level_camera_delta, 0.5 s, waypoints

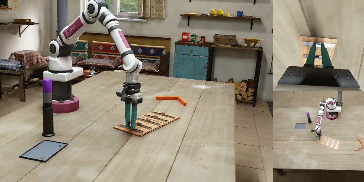R -5 455 1227, 0 100 0, -80 0 60, 17. Camera 1242, 1 25 97, 100 -4 0

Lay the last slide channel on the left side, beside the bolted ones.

R500504500500500499483
